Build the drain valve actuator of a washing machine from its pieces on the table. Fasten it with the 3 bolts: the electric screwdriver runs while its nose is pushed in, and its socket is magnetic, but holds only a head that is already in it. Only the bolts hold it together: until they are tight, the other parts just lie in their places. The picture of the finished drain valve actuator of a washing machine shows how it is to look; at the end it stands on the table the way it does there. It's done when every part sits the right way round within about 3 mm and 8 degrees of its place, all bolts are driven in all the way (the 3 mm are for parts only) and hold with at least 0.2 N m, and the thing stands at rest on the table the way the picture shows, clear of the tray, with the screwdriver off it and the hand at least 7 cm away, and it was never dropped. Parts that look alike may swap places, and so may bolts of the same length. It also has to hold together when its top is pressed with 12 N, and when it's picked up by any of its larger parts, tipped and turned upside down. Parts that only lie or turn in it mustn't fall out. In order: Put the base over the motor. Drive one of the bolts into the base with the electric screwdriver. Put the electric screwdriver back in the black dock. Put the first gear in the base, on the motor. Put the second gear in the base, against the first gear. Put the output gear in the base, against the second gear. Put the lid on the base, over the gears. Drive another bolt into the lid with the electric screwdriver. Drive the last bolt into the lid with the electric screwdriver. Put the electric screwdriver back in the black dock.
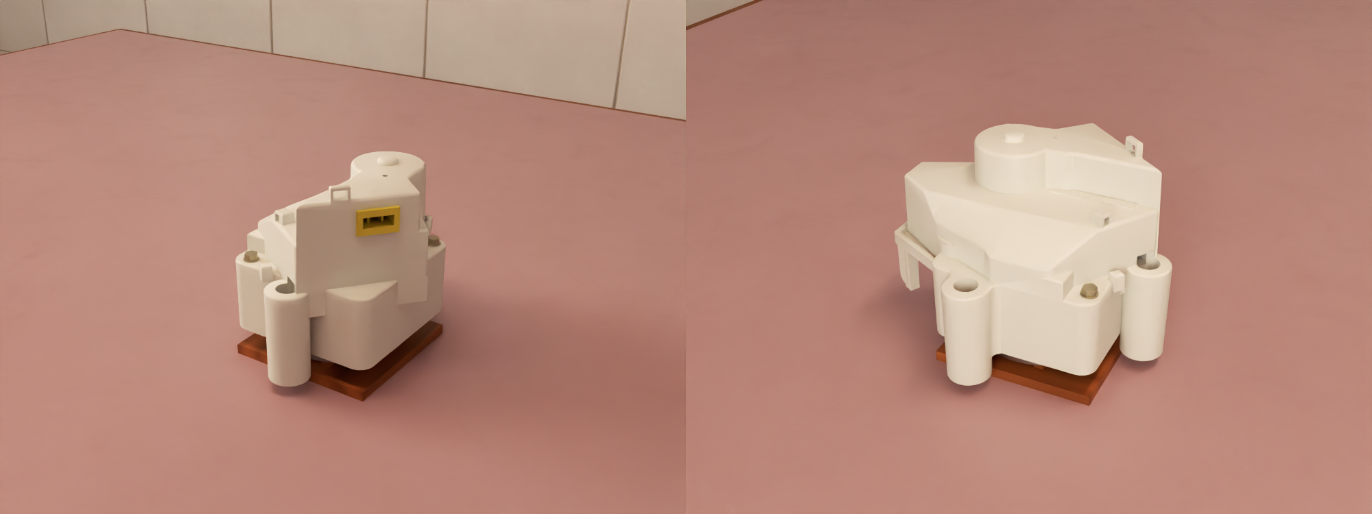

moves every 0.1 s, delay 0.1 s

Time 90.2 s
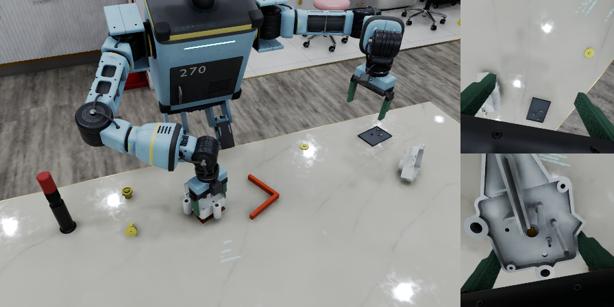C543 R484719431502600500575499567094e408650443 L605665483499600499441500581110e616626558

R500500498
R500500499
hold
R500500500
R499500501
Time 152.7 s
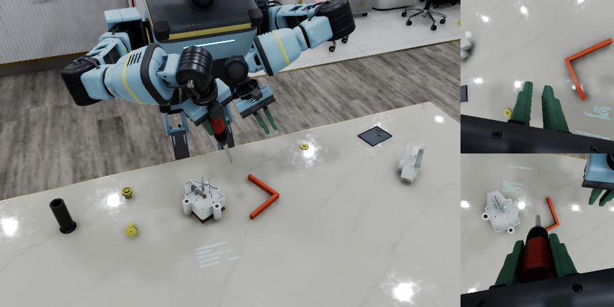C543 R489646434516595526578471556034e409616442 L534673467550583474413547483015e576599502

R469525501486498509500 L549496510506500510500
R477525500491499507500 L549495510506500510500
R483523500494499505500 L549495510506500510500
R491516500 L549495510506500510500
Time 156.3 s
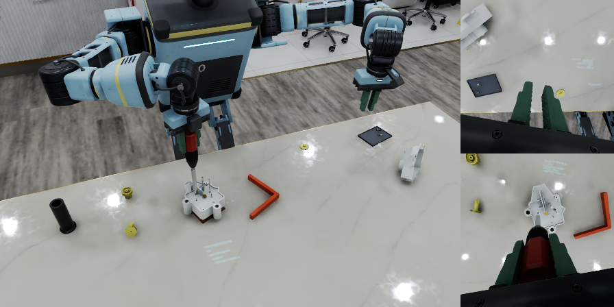C543 R472663434500600501578500563034e396618443 L606664483500600500401500489015e615614560

hold
hold
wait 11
R500500500
R500502500501499500500
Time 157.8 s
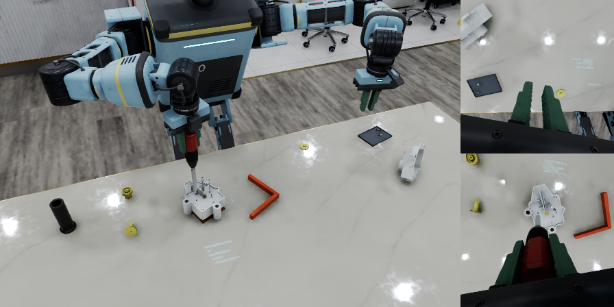C543 R472663434500600501578500563034e396618443 L606664483500600500401500489015e615614560

R500504500
R500504500500500500500
R500503501
R500503501
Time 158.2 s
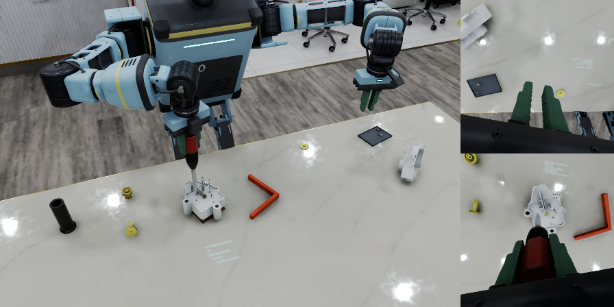C543 R472664434500600502578499563034e396619443 L606664483500600500401500489015e615614560

R500504500
R500504500
R500503500
R500503500
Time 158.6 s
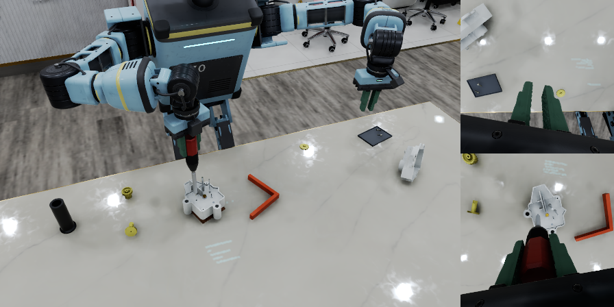C543 R472666434500600502578499563034e396620443 L606664483500600500401500489015e615614560

R500504500
R500503500
R500502500
R500503501
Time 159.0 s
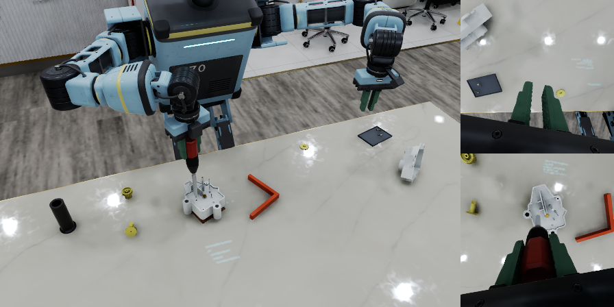C543 R472668434500600502578499563034e396621443 L606664483500600500401500489015e615614560

R500503501
R500502500
R500502500
R500503500
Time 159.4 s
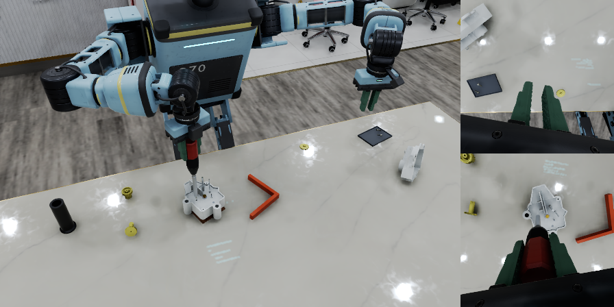C543 R472670434500600502578499563034e396621443 L606664483500600500401500489015e615614560

R500503500
R500502500
R500504500
R500505501
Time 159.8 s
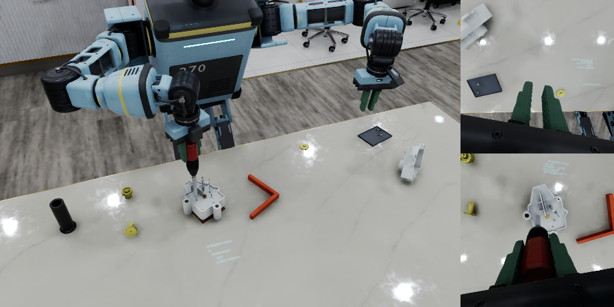C543 R472671434500600501578499563034e396622443 L606664483500600500401500489015e615614560

R500498500
hold
hold
hold
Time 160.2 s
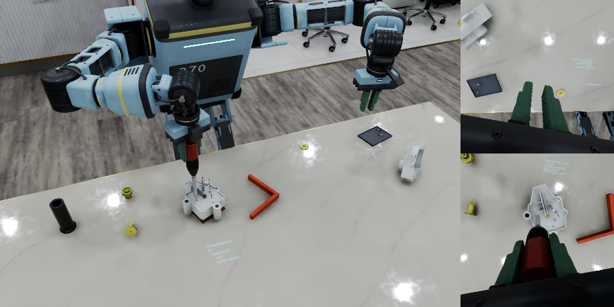C543 R472671434500600501578499563034e396622443 L606664483500600500401500489015e615614560

hold
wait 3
R501499499
R502500497
R502500499
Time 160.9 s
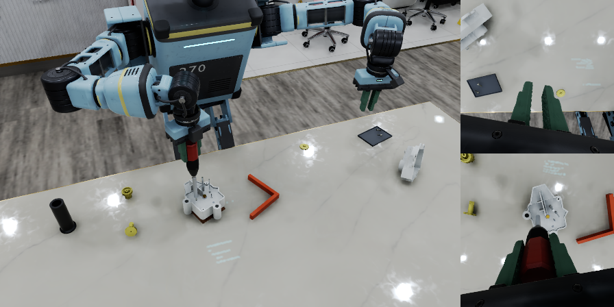C543 R472671434500600502578499563034e396622443 L606664483500600500401500489015e615614560

R502500502
R501499504
R499499504
R497499502
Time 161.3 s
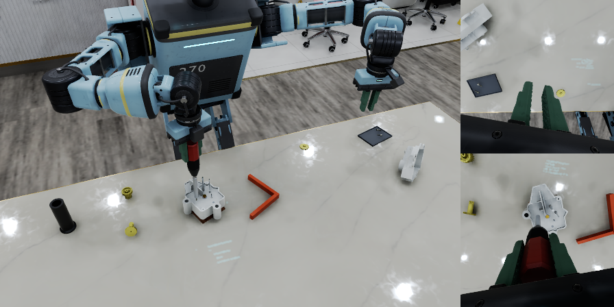C543 R473671434499600501578500563034e397622443 L606664483500600500401500489015e615614560

R497499500501500499500
R498499498
R499499497
R501499498
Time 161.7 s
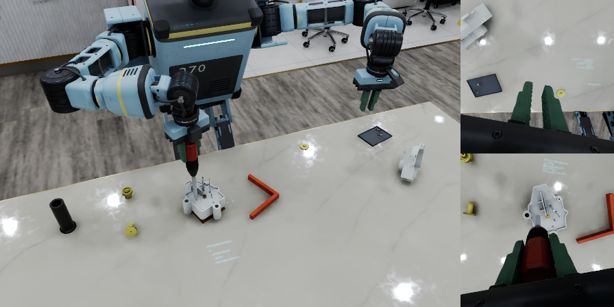C543 R472671434500600501578499563034e395623443 L606664483500600500401500489015e615614560

R502499499
R502499501
R502499502
R501498502
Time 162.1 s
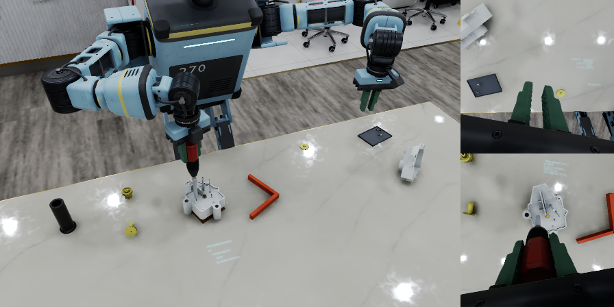C543 R472671434500600501578499563034e396623443 L606664483500600500401500489015e615614560

R500498502
R499498501
R499499500
R499500499
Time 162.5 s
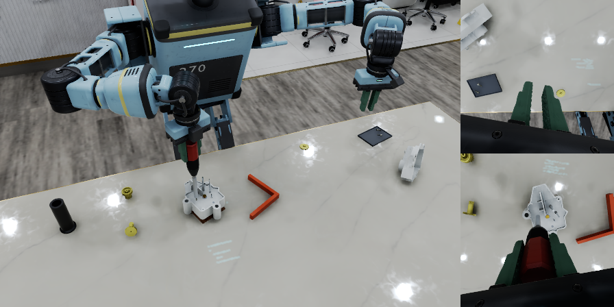C543 R472671434500600501578499563034e396623443 L606664483500600500401500489015e615614560

R500501500
hold
hold
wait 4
R501501500
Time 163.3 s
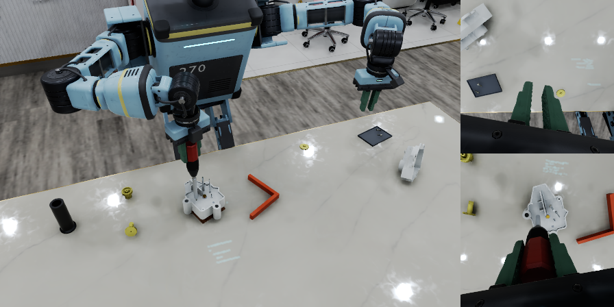C543 R472672434500600501578499563034e396623443 L606664483500600500401500489015e615614560

R501504500
R500505500
R500505501
R500506501
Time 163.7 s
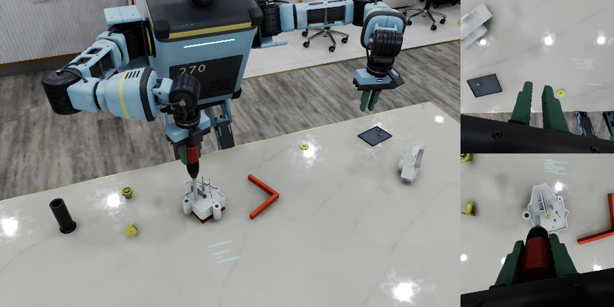C543 R472673434500600501578499563034e396624443 L606664483500600500401500489015e615614560

R500507501
hold
hold
R500505500
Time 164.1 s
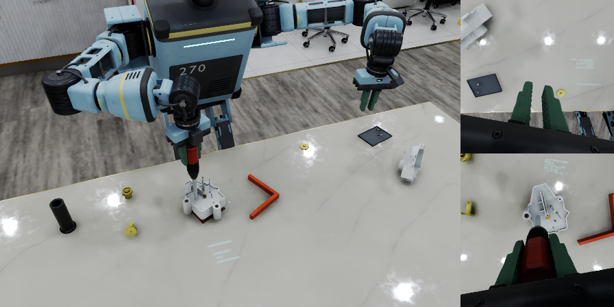C543 R472674434500600501578500563034e396624443 L606664483500600500401500489015e615614560

hold
R500506500
hold
hold
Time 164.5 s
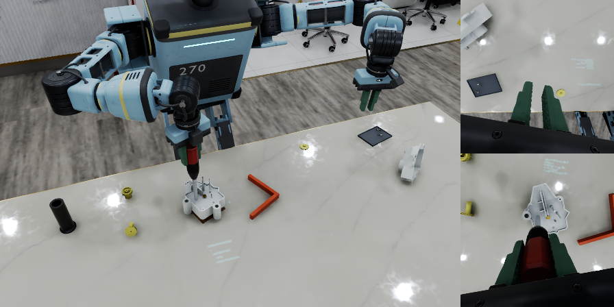C543 R472674434500600501578500563034e396624443 L606664483500600500401500489015e615614560

hold
R500506501
hold
hold
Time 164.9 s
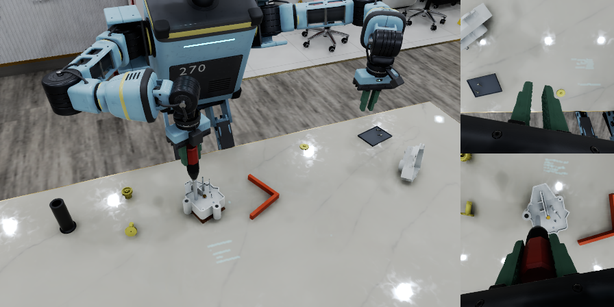C543 R472675434500600501578500563034e396624443 L606664483500600500401500489015e615614560

R500506500
hold
hold
hold
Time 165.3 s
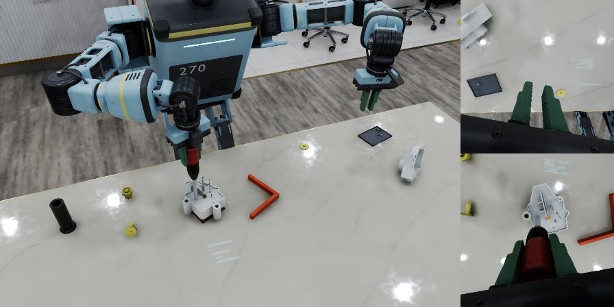C543 R472675434500600501578500563034e396624443 L606664483500600500401500489015e615614560

R500506501
hold
R500506500
R500506500
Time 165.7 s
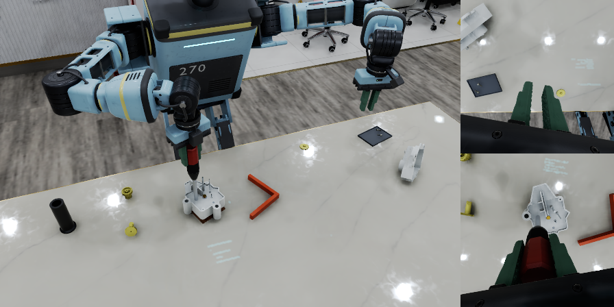C543 R472675434500600501578500563034e396625443 L606664483500600500401500489015e615614560

hold
hold
hold
hold
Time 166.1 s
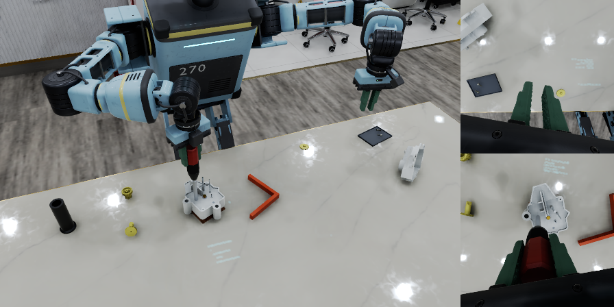C543 R472675434500600501578500563034e396625443 L606664483500600500401500489015e615614560

hold
hold
hold
R500506501
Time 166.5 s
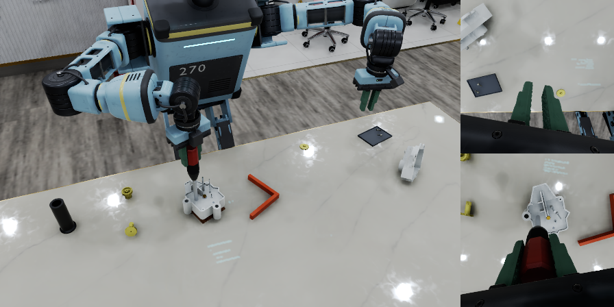C543 R472675434500600501578500563034e396625443 L606664483500600500401500489015e615614560

hold
R500506500
R500506500
hold
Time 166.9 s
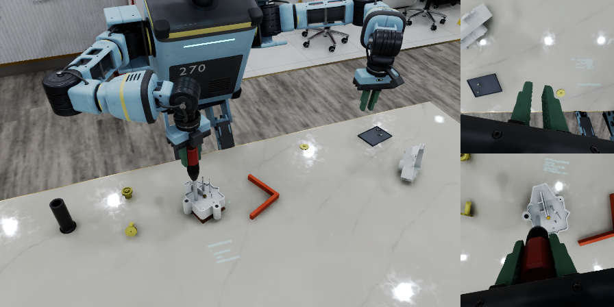C543 R472675434500600501578500563034e396625443 L606664483500600499401500489015e615614560

R500508501
R500506501
hold
hold
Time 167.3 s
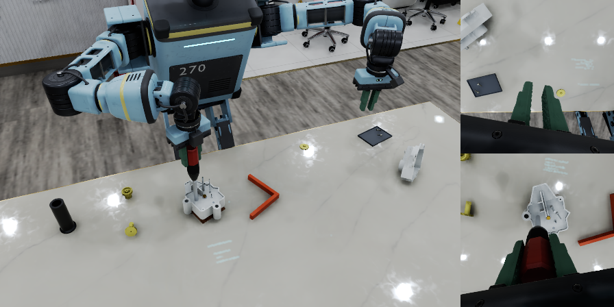C543 R472675434500600500578500563034e396625443 L606664483500600500401500489015e615614560

hold
R500507500
hold
hold
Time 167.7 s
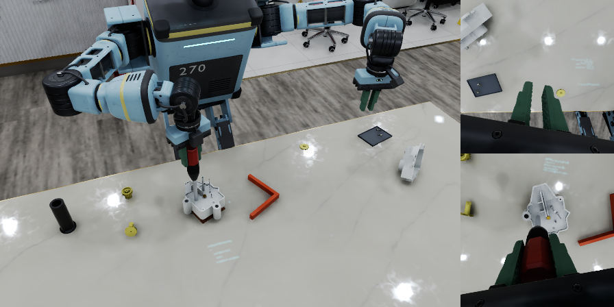C543 R472675434500600501578500563034e396625443 L606664483500600499401500489015e615614560

hold
Re502531500
hold
hold
R500505501
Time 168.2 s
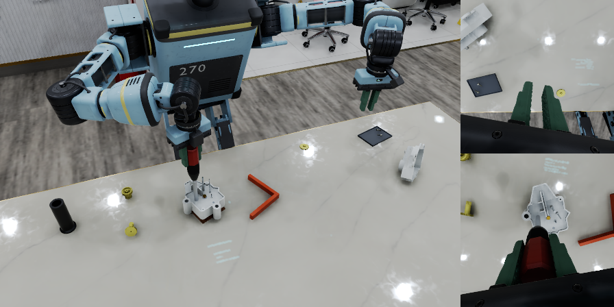C543 R472675434500600501578500563034e397632443 L606664483500600500401500489015e615614560

R500503501
R500500501
R500494501
R501487501
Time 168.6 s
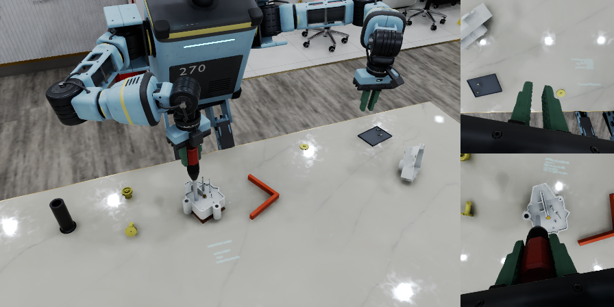C543 R472675434500600501578500563034e397632443 L606664483500600500401500489015e615614560

R501481501
R500478500501500500500
R500482500
R500486500
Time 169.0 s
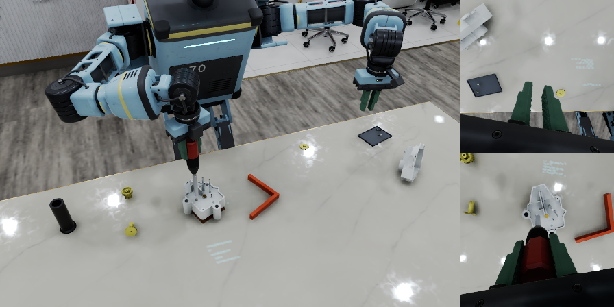C543 R472668434500600502578499563034e397629442 L606664483500600499401500489015e615614560

R500492499
R500496500
hold
hold
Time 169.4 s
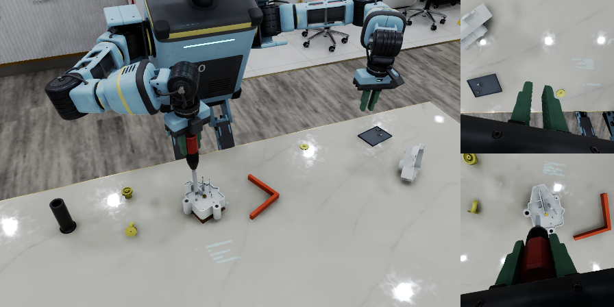C543 R473664434500600502578499563034e398627442 L606664483500600500401500489015e615614560

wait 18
R500499500
hold
hold
hold
hold
hold
hold
hold
R500499500
hold
hold
hold
hold
hold
hold
hold
hold
hold
hold
hold
hold
hold
hold
hold
hold
R499499500
R494498499500501500500
R487497498500502500500
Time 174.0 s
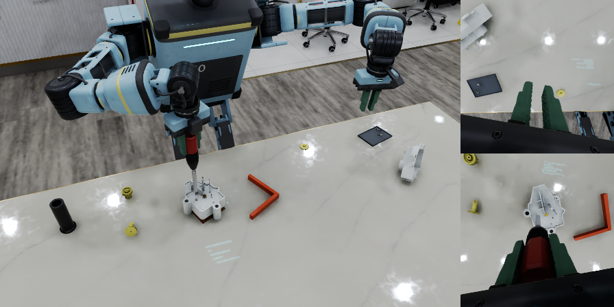C543 R472665434500600502578499563034e398627442 L606664483500600500401500489015e615614560

R477495496500504500500
R468494495500506500500
R459493493500507500500e463496513
R453492492500508500500
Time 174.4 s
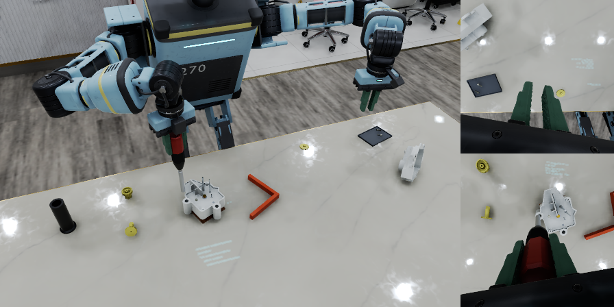C543 R461663432500600502582499557034e389627445 L606664483500600500401500489015e615614560

R451491492500509500500
R452492493500509501500
R453491492500508501500
R454490492500508500500
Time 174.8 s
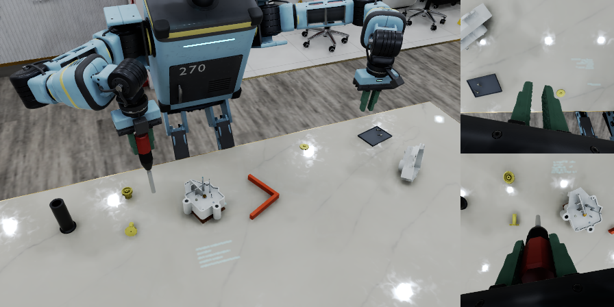C543 R439660428500600502589499546034e372626452 L606664483500600500401500489015e615614560

R453491492500509500500
R453492493499509500500
R452492493499509500500
R451491493500509501500
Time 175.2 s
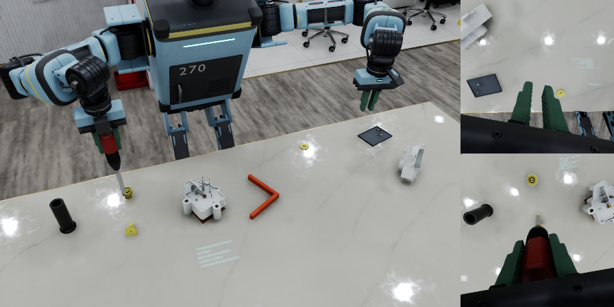C543 R419656425501600501594499534034e359626462 L606664483500600500401500489015e615614560

R452491493500509501500
R452492492500508500500
R453492491500508500500
R455493491500509500500
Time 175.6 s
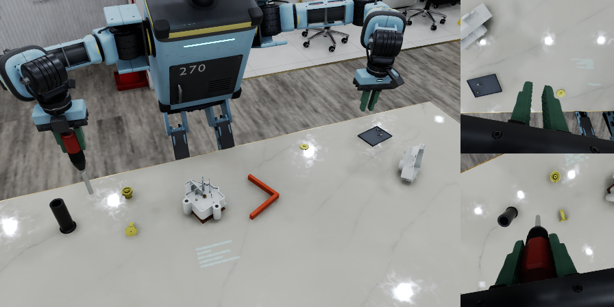C543 R397653421501600502598499521034e349625472 L606664483500600500401500489015e615614560

R458496493499508501500
R463498494499507501500
R471500495500506500500
R479502497500504500500
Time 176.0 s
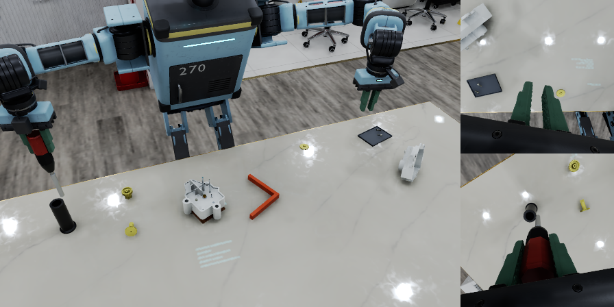C543 R380652417501600501600499510034e344625479 L606664483500600500401500489015e615614560

R488504499
R495504500
hold
R501500500
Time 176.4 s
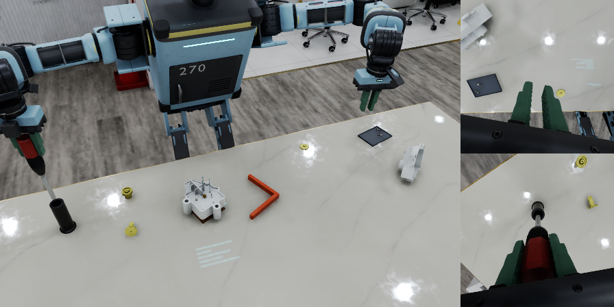C543 R375654417500600501600499507034e343625481 L606664483500600500401500489015e615614560

hold
hold
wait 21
R500500501
R500501501
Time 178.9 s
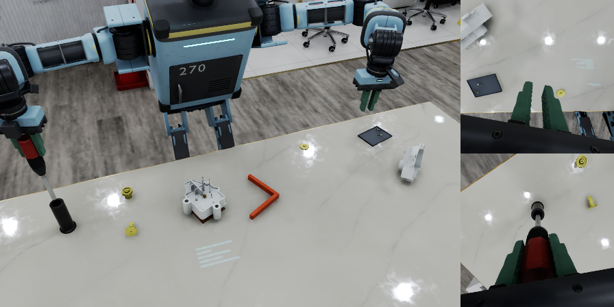C543 R375654417500600501600499507034e343625481 L606664483500600500401500489015e615614560

R500505501500501500500
R501509501
R501514501
R500520501499500501500
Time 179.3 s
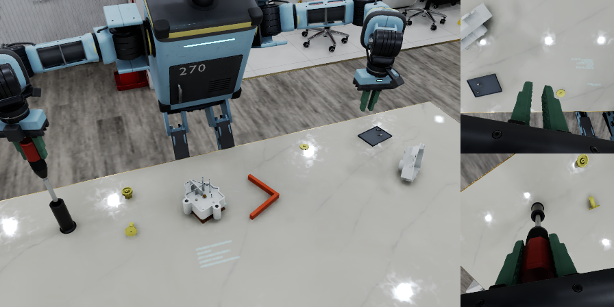C543 R375657417500600501600499506034e342626482 L606664483500600500401500489015e615614560

R500527501
R500532500
R500534500
R500532500
